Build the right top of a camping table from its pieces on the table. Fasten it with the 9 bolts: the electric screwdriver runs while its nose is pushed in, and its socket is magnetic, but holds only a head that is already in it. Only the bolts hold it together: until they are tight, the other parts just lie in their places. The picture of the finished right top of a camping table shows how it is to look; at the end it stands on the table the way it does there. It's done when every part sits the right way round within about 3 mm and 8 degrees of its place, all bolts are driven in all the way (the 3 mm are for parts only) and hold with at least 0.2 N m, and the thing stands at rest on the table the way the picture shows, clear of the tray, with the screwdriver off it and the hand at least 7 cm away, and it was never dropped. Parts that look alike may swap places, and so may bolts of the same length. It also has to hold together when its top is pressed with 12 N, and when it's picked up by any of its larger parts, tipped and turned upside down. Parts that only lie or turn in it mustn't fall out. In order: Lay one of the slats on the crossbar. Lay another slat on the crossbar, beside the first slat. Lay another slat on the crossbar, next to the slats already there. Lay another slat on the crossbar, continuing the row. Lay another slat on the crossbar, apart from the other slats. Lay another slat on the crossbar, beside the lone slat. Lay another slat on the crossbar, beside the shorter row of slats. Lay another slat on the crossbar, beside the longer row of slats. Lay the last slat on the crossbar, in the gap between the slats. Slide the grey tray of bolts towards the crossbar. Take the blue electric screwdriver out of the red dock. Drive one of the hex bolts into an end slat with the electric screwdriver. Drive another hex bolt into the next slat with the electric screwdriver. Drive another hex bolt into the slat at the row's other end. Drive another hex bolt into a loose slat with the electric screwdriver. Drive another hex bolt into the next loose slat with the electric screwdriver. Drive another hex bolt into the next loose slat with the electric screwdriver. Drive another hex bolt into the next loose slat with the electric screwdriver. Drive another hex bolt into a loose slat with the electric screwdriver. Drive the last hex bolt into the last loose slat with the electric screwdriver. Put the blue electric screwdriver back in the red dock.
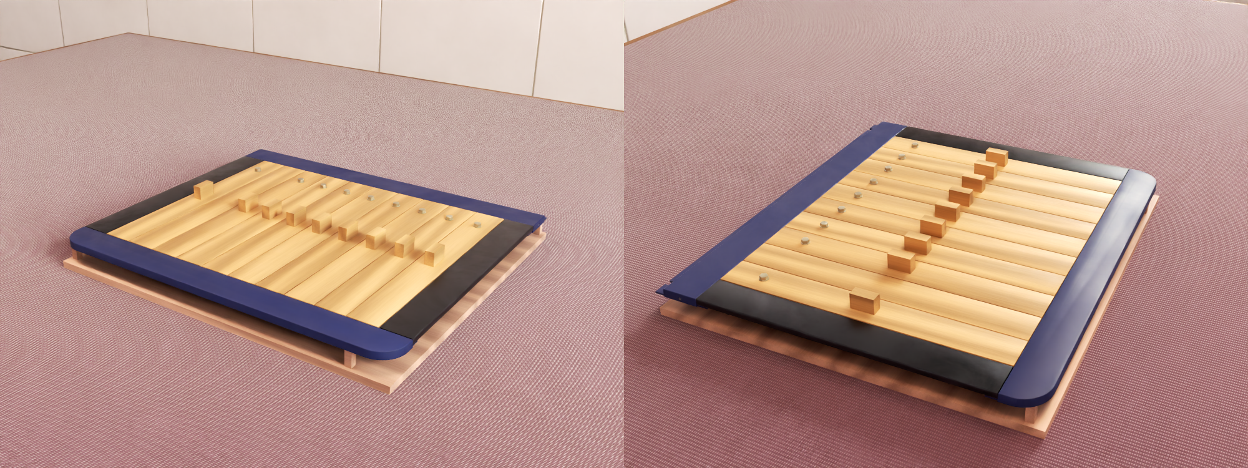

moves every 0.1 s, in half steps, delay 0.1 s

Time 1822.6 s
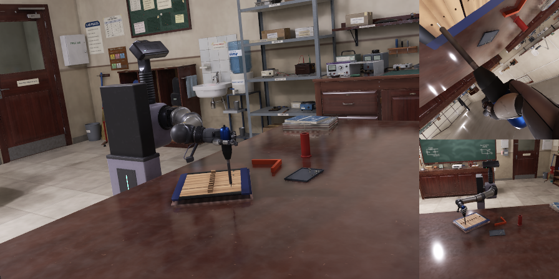C512 R510580617560509420579510560000t513543601i518547602m504533601r491537598e474573710

Rt505521488
hold
hold
hold
Rr500499499
hold
Rm500500501
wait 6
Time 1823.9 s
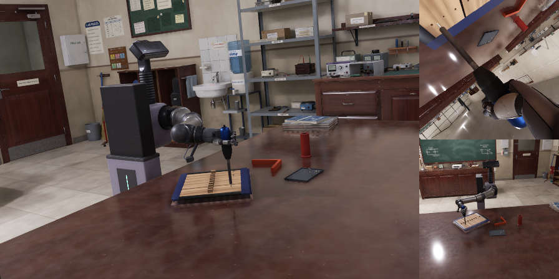C512 R510580617560509420579510560000t513543601i518547602m504533601r491537597e474573710

hold
hold
hold
Rt506521487
hold
Rr500499499
hold
Rt505521488
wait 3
Rt506521487
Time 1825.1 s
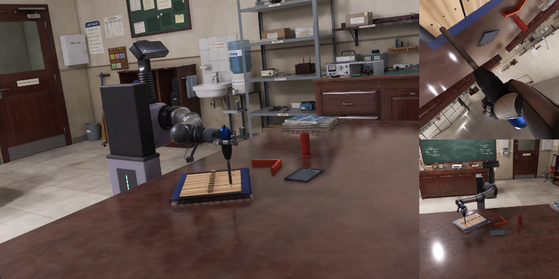C512 R510580617560509420579510560000t513543601i518547602m504533601r491536597e474573710

hold
hold
Rt506521488
Rm500500501
hold
hold
Rm500501501
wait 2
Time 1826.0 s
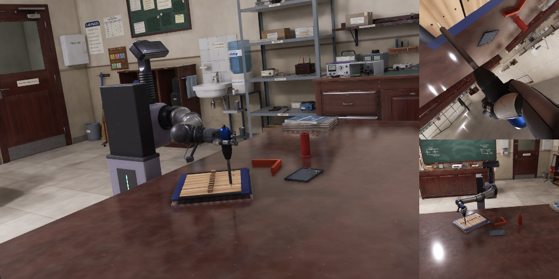C512 R510580617560509420579510560000t513543601i518547602m504533602r491536597e474573710

hold
hold
hold
hold
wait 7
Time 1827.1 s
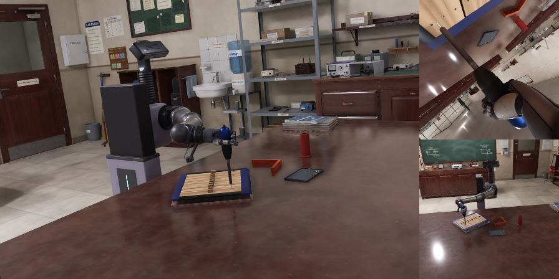C512 R510580617560509420579510560000t513543601i518547602m504533601r491536597e474573710

hold
hold
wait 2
Rt507522487
hold
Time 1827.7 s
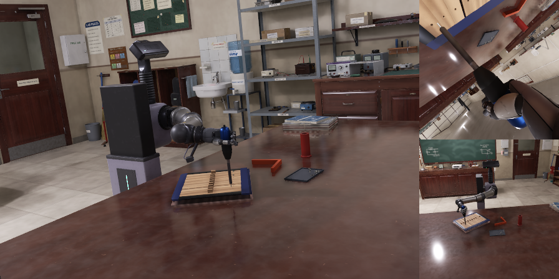C512 R510580617560509420579510560000t513543601i518547602m504533602r491536597e474573710

hold
hold
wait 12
R501498502
R502500499
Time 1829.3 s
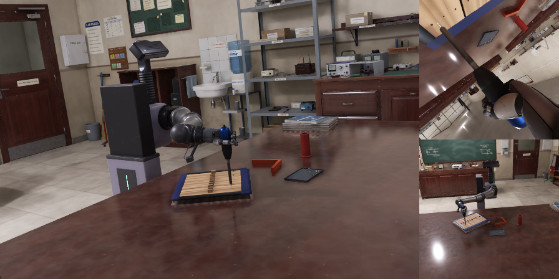C512 R510580617560509420579510560000t513543601i518547602m504533602r491536597e474573710

R503504498
R505504497
R505504497
R503502498
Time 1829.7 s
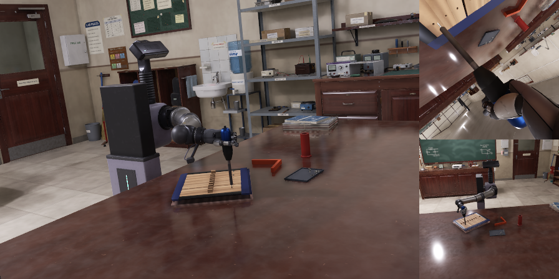C512 R511581616560509420579510560000t513543601i518547602m504533602r491536597e472573709

R502500499
R501500502
R500500504
R500500507
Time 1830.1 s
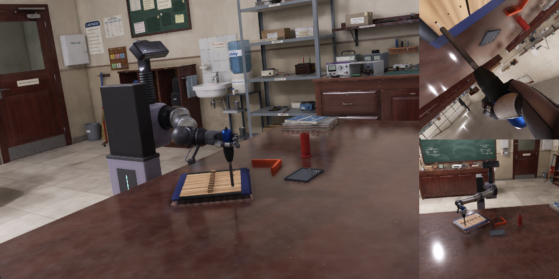C512 R511581614560509420579510560000t513543601i518547602m504533602r491536597e465574708

hold
R500498507
R500498507
hold
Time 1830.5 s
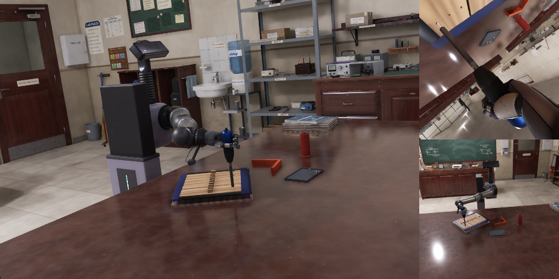C512 R512582614560509420579510560000t513543601i518547602m504533602r491536597e466574708

R500498507
R500500507
R499500505
hold
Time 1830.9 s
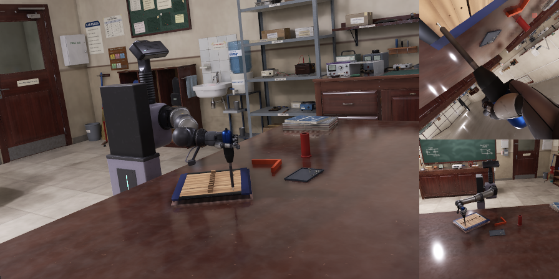C512 R512582615560509420579510560000t513543601i518547602m504533602r491536597e467574708

R499496505
R500496504
hold
hold
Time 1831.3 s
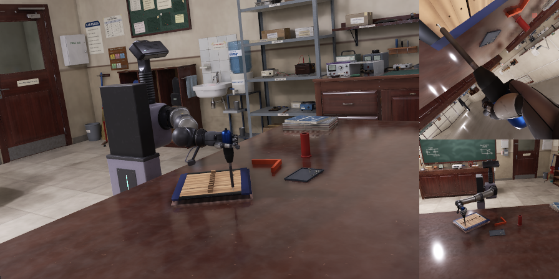C512 R511582615560509420579510560000t513543601i518547602m504533602r491536597e467574708

hold
hold
hold
hold
hold
hold
hold
hold
hold
hold
hold
hold
Rt508522487
hold
hold
Rr500501500
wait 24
Rr500501500
hold
Rt507521487
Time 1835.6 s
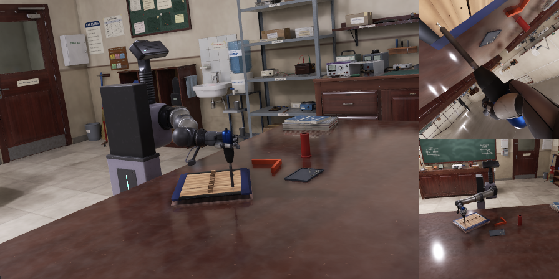C512 R512582614560509420579510560000t514544601i518548603m504534602r491539597e467574708

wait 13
R499496505
R499494505
R499492505
R499490505
R498490504
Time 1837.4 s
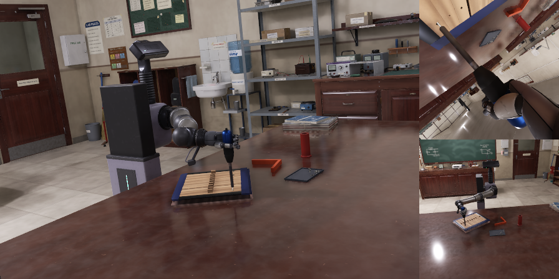C512 R511582614560509420579510560000t514544601i518548603m504534602r491539597e466574708

hold
R498496504
R499498505e504502500
R501500506500500500500
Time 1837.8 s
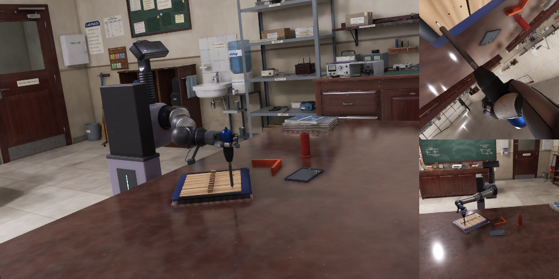C512 R511581614560509420579510560000t514544601i518548603m504534602r491539597e464574708

R500500507
R499500505
hold
R499498505
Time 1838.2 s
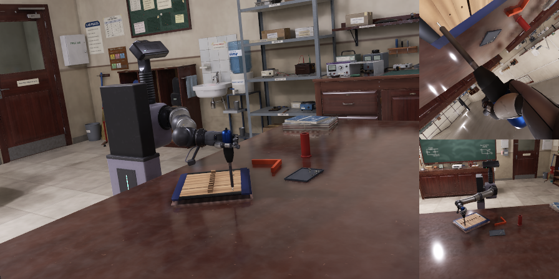C512 R511582614560509420579510560000t514544601i518548603m504534602r491539597e464574708

hold
R499498505
Re510502501
R499498505e510502501
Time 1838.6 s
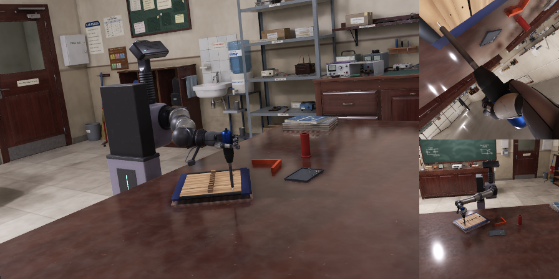C512 R511582614560509420579510560000t514544601i518548603m504534602r491539597e463574708

R500500507
hold
R500496504
hold
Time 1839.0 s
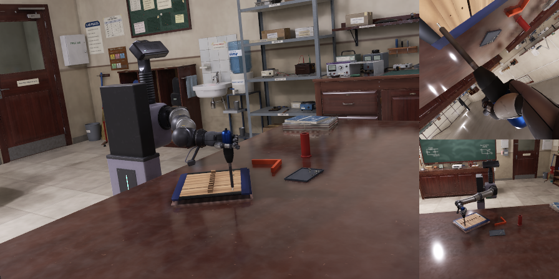C512 R511582614560509420579510560000t514544601i518548603m504534602r491539597e464574708

hold
hold
hold
hold
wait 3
